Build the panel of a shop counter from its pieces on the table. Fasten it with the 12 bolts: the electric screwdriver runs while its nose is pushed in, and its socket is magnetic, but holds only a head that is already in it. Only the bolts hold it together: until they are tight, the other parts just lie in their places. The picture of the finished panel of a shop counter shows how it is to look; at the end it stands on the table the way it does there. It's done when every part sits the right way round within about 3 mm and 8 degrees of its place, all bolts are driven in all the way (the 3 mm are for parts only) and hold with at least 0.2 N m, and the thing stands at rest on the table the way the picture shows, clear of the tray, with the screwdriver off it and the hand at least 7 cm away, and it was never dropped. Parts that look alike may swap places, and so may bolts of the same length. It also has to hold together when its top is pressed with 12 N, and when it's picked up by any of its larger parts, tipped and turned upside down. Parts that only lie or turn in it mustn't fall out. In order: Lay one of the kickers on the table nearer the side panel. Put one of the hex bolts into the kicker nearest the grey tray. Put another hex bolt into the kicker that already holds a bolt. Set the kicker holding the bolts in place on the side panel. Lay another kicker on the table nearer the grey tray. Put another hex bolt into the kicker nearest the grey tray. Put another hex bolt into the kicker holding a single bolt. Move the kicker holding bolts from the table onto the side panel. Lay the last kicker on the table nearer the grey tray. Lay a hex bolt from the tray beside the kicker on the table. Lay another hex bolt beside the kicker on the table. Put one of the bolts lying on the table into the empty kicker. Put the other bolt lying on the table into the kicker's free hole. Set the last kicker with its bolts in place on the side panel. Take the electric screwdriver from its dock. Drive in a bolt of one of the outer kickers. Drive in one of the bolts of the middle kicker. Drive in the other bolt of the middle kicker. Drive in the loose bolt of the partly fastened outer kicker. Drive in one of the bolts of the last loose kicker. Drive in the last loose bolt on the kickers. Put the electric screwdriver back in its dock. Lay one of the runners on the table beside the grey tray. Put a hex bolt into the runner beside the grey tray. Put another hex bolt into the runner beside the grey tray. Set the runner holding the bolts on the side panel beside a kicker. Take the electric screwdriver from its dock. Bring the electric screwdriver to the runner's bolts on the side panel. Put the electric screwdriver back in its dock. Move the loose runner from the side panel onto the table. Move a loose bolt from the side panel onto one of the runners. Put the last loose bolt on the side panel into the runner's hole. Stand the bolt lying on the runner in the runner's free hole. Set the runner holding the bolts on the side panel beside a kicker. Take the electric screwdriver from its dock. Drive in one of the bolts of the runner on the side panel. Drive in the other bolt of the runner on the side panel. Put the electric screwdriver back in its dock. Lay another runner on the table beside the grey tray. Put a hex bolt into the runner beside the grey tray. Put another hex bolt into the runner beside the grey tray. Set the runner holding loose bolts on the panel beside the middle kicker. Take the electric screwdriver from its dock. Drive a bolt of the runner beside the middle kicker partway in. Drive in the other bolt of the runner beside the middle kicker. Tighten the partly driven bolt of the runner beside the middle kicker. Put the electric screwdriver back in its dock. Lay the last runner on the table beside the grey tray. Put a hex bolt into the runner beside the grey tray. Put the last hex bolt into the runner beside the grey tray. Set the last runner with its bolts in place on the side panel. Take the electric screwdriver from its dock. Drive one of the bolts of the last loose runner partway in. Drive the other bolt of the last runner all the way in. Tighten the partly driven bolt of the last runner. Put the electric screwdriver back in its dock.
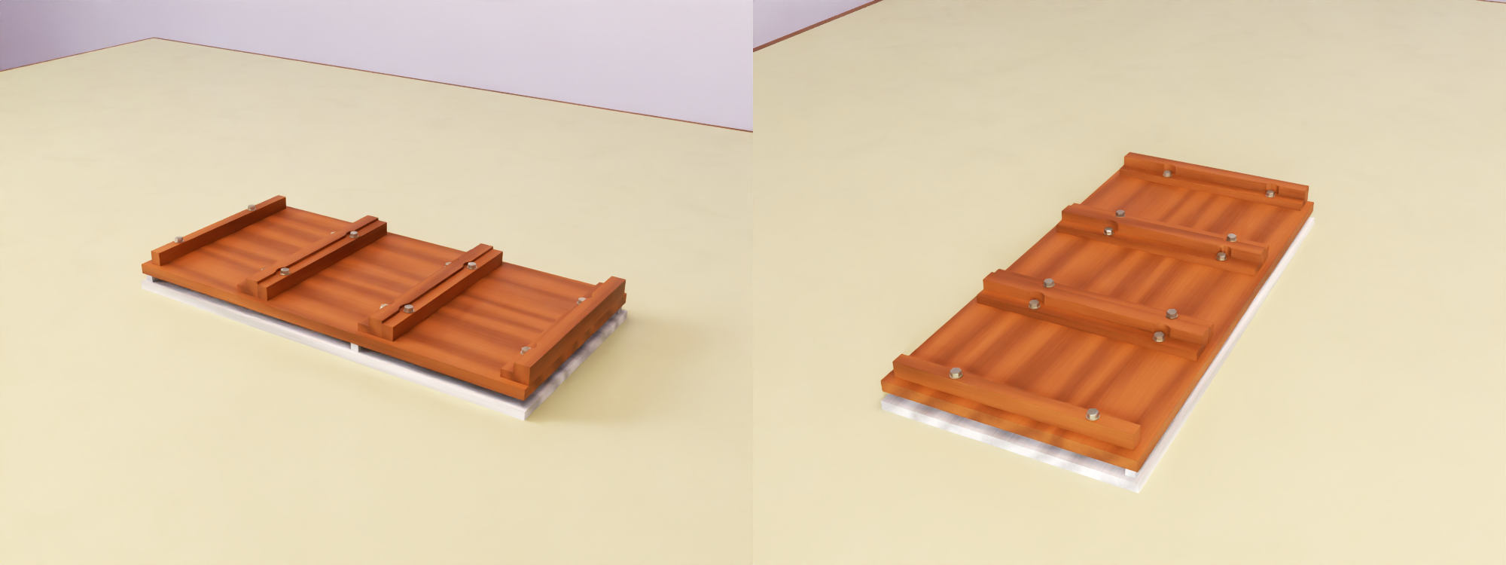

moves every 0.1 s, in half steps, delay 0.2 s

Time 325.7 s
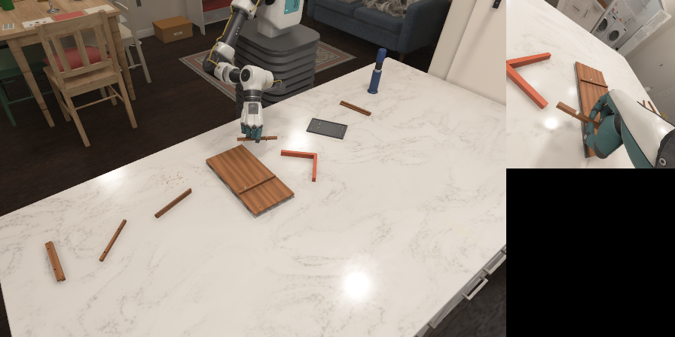C542 R499692498497600494509494401000t518536606i519555607m507544565r490542557l479541552e457662593

R483490453495460494500
R482492457494464492500
R485494463494468492500
R487494473495476494500
R492494484494484496500
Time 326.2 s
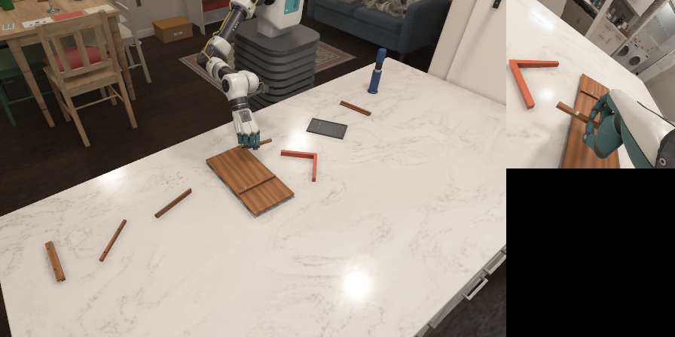C542 R495691486505599491540490409000t518536606i519555607m507544565r490542557l479541552e455654587

hold
hold
hold
hold
R501496502
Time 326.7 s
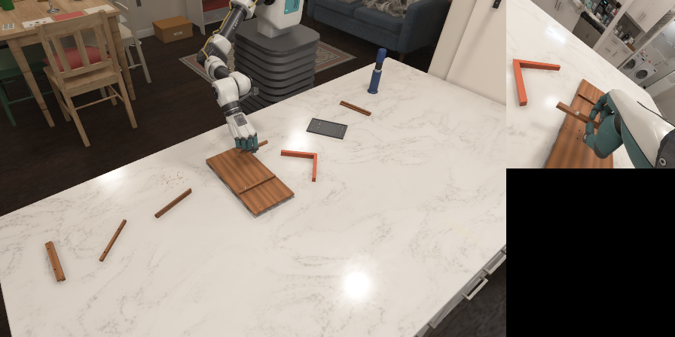C542 R494690482509599489548486414000t518536606i519555607m507544565r490542557l479541552e456653585

hold
hold
hold
hold
hold
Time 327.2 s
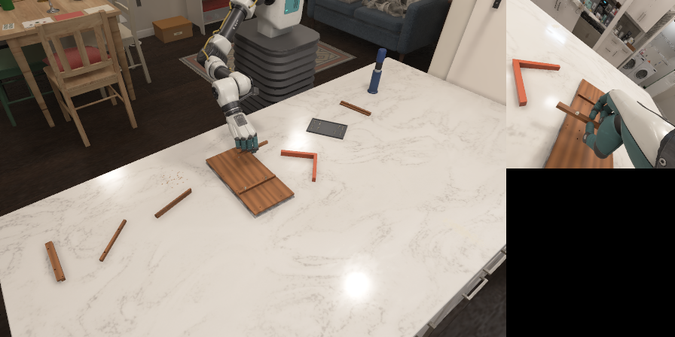C542 R494690482509599489548486413000t518536606i519555607m507544565r490542557l479541552e456653585

hold
hold
B500498500
B500496500
B500495500
B500495500
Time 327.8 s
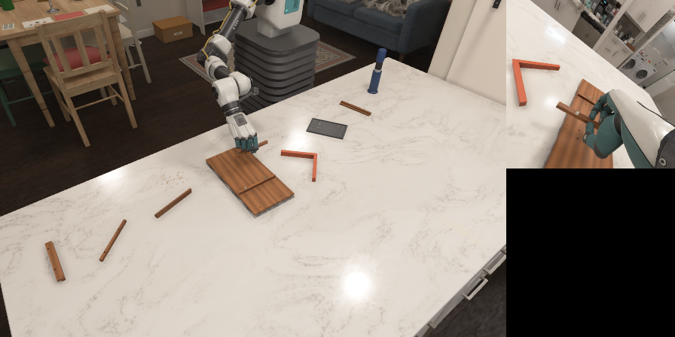C542 R493690482508599489548486414000t518536606i519555607m507544565r490542557l479541552e455653585

B500493500
B500492500
B500491500
B500491500
B500490500
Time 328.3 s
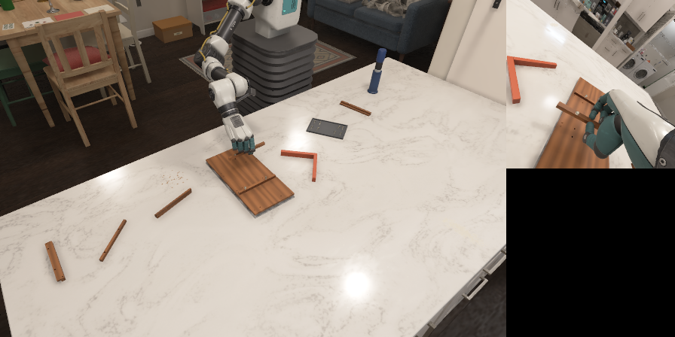C542 R490690480508599489548486413000t518536606i519555607m507544565r490542557l479541552e452653583

B500490500
B500489500
B500489500
B500489500
B500490500
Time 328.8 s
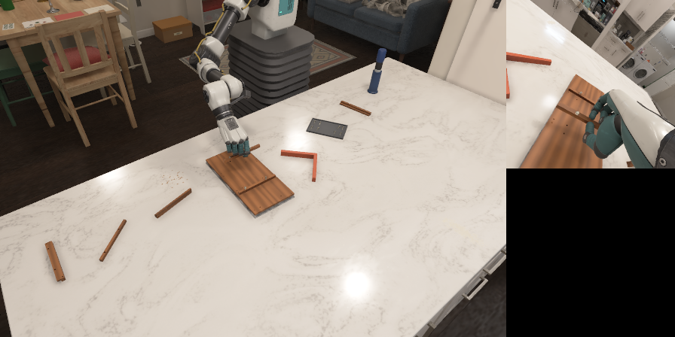C542 R486690476508599489548486413000t518536606i519555607m507544565r490542557l479541552e448653579

B500490500
B500490500
B500491500
B500492500
B500493500
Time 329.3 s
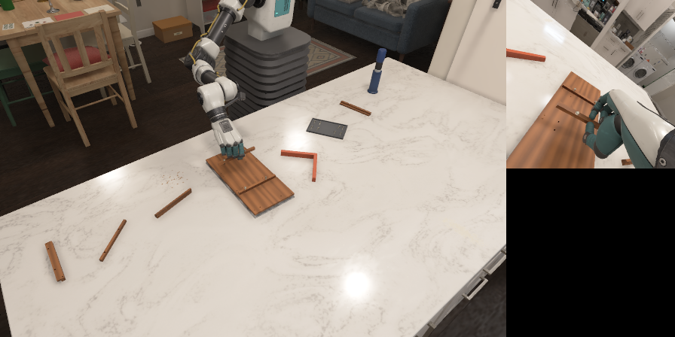C542 R482690473508599489548486414000t518536606i519555607m507544565r490542557l479541552e444653576

B500494500
B500495499
B500496499
hold
hold
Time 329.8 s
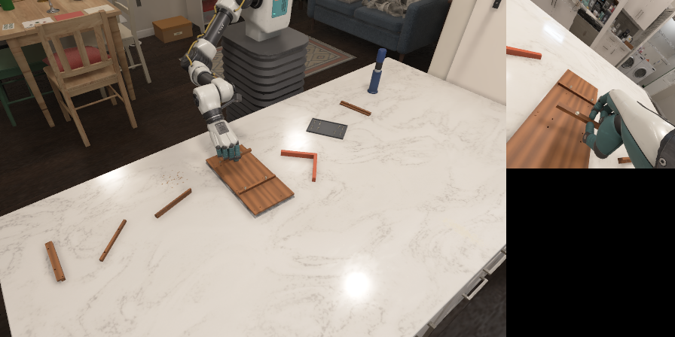C542 R479690471508599489548486413000t518536606i519555607m507544565r490542557l479541552e441653574

B500499500
B500498500
B500497500
B500496500
B500494500
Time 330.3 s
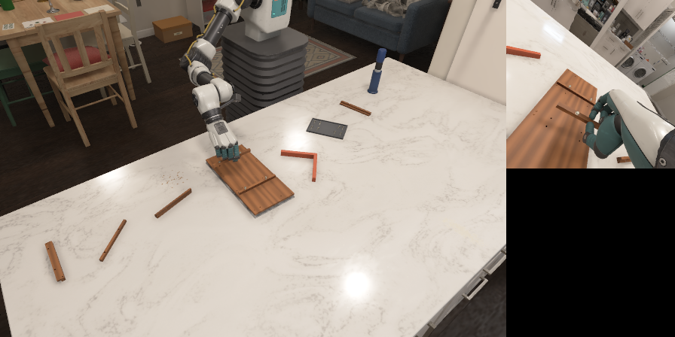C542 R478690471508599489548486413000t518536606i519555607m507544565r490542557l479541552e441653574

B500493500
B500492500
B500491500
Rt501504499 B500490500
B500490500
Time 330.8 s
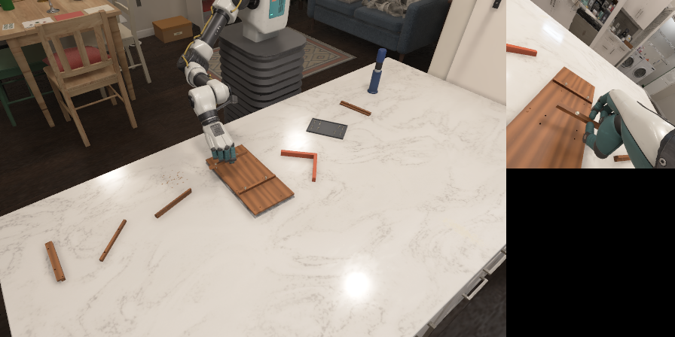C542 R475690469508599489548486413000t518536606i519555607m507544565r490542557l479541552e438653572

B500490500
B500489500
B500489500
B500489500
Rt501504498 B500490500
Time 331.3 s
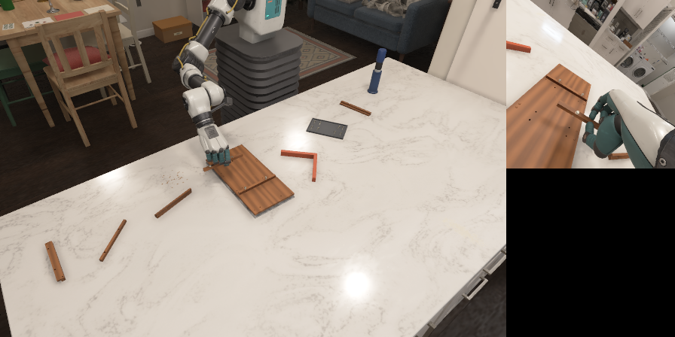C542 R471691465508599489548486413000t518536607i519555607m507544565r490542557l479541552e433653568

B500490500
B500490500
B500491500
B500492500
B500493500
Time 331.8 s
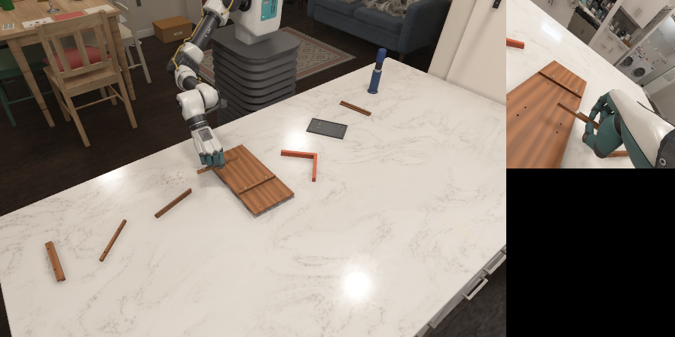C542 R467691462508599489548486413000t518536606i519555607m507544565r490542557l479541552e429653565

B500494500
B500495500
Ri500497499 B500496500
hold
Rt500504498
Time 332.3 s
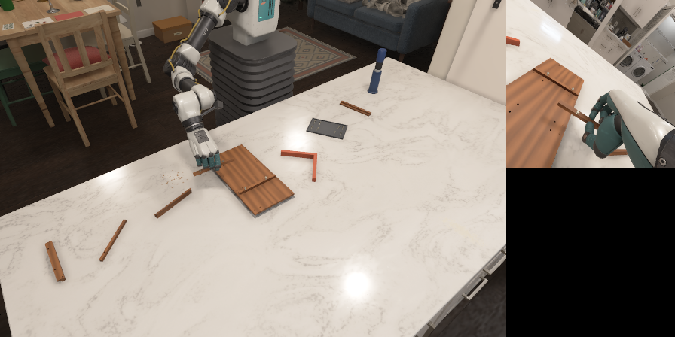C542 R465690460508599489548486413000t518536606i519555607m507544565r490542557l479541552e427653563

B500499500
B500497500
B500495500
B500493500
B500492500
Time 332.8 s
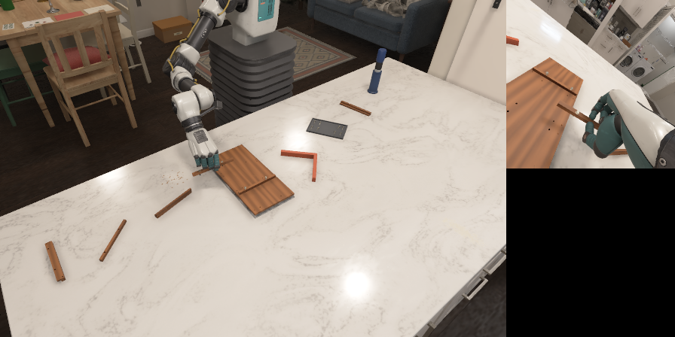C542 R464690460508599489548486413000t518536606i519555608m507544565r490542557l479541552e426653563

B500491500
B500490500
B500490500
B500490500
B500490500
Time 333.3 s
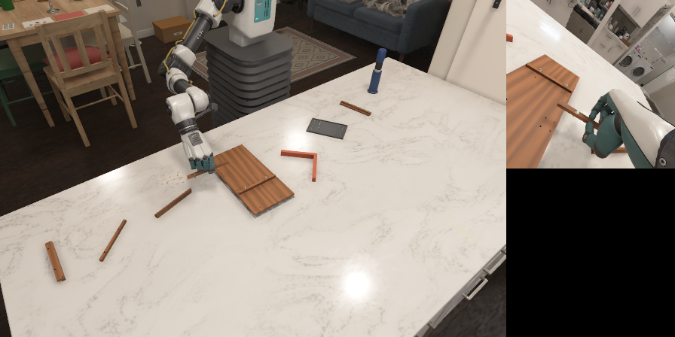C542 R460690457509599489548486413000t518536606i519555608m507544565r490542557l479541552e422653560

B500491500
B500493500
B500494500
B500496500
hold
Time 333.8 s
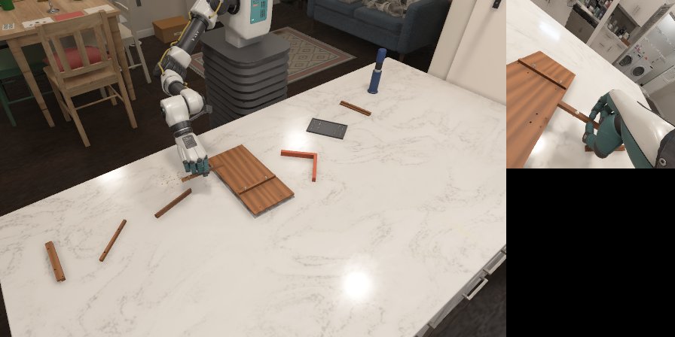C542 R456690454509599489548486413000t518536606i519555608m507544565r490542557l479541552e418653557

hold
hold
hold
hold
hold
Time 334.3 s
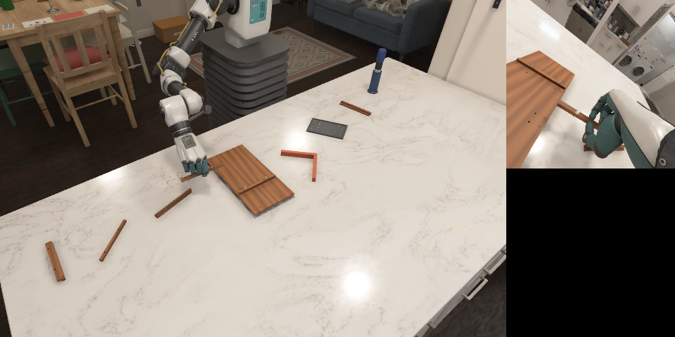C542 R456690454508599489548486413000t518536606i519555608m507544565r490542557l479541552e418653557

hold
hold
hold
hold
hold
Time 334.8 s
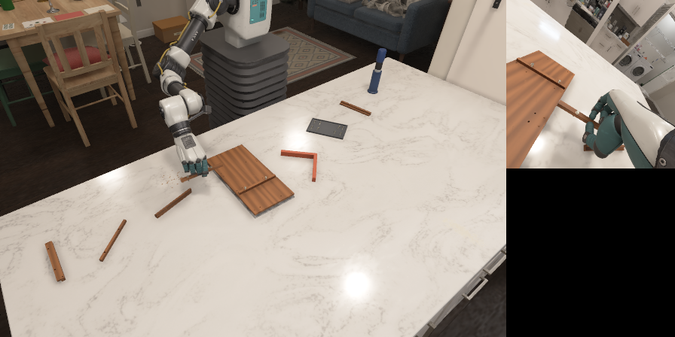C542 R456690454508599489548486413000t518536606i519555608m507544565r490542557l479541552e418653557

hold
hold
hold
Ri501496498
hold
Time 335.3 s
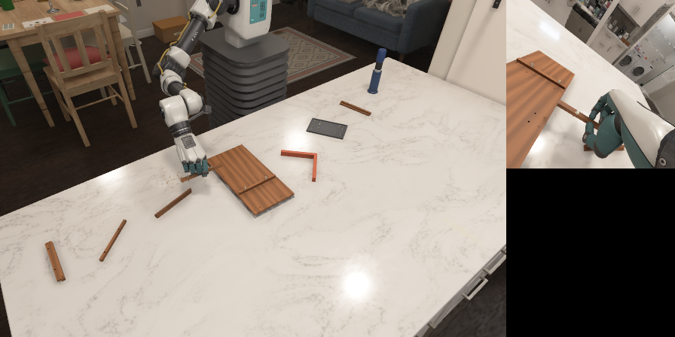C542 R456690454508599489548486413000t518536606i519555608m507544565r490542557l479541552e418653557

hold
hold
hold
R501498502
R499506503
R499514503
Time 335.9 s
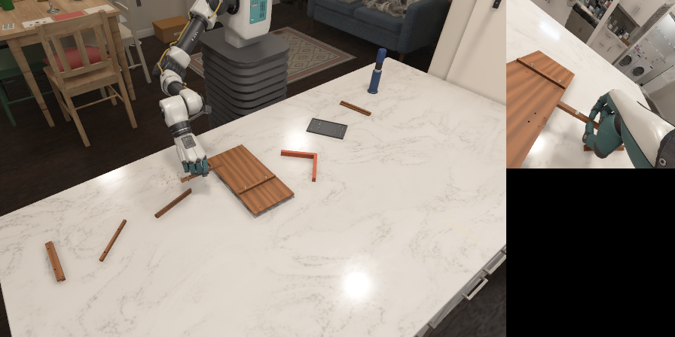C542 R456690454508599489548486413000t518536606i519555608m507544565r490542557l479541552e418653557

R497524504
R497528504t500504498
R495526504
R497516504
hold
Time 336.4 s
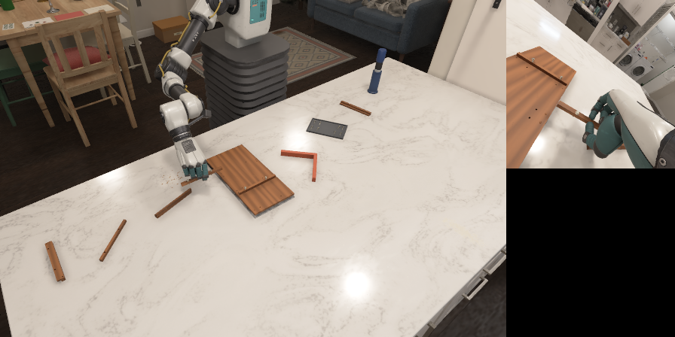C542 R455697454508599489548487413000t518536606i519555608m507544565r490542557l479541552e420655558

R501498502
hold
hold
hold
hold
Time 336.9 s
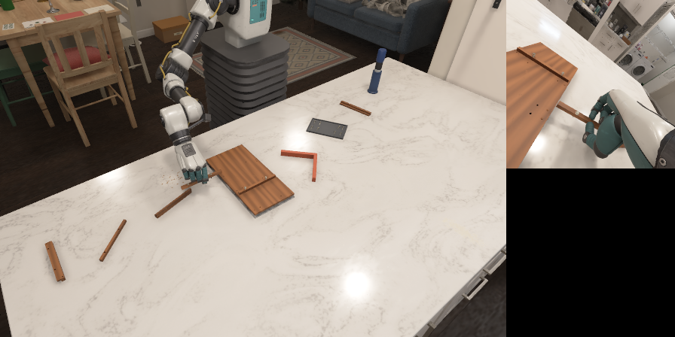C542 R455698454508599489548486413000t518536606i519555608m507544565r490542557l479541552e420656558

hold
hold
hold
hold
hold
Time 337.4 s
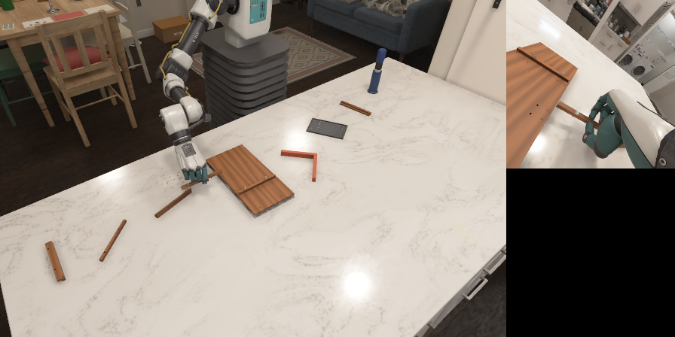C542 R455698454508599489548486413000t518536606i519555608m507544565r490542557l479541552e420656558

hold
hold
hold
hold
hold
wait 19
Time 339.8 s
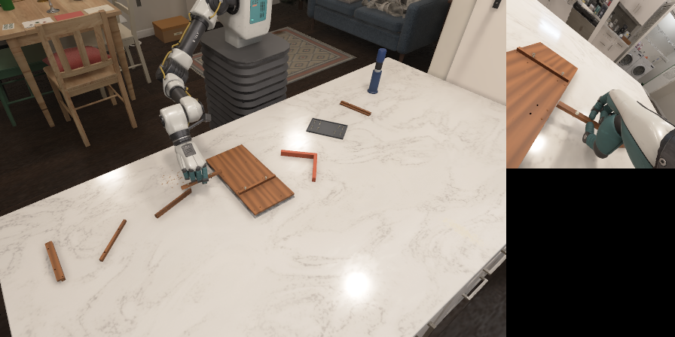C542 R455698454508599489548486413000t518536606i519555608m507544565r490542557l479541552e420656558

hold
hold
hold
hold
hold
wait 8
